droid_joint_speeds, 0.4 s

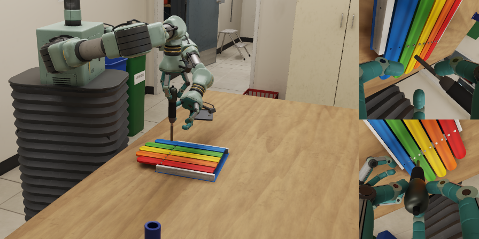R joints 108 33 -95 114 -109 107 30, 430 -124 994, 0 0 -100, -96 -27 0, 28, tips 0 -26 144, 18 9 143, -18 10 143. L joints 90 21 -114 86 -40 48 -40, 463 -69 863, -29 -75 -60, 68 -60 42, 47, tips 0 32 133, 28 -16 133, -27 -16 133. Torso joints 311. Base. Camera 621 -1565 1421, -10 94 -34, 99 12 2

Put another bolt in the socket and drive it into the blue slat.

[0.02, -0.03, 0.02, -0.06, 0.03, 0.02, -0.02, 0.91, 0.000, 0.000, 0.000, 0.000, 0.000, 0.000, 0.000, -0.003, -0.002, 0.34, 0.27, -0.18, 0.23, -0.54, 0.17, -0.86, 0.92, 0.000, -0.033, -0.013, -0.036, 0.023, -0.018, 0.037, 0.021, -0.018, -0.010, 0.000, 0.000, 0.000]
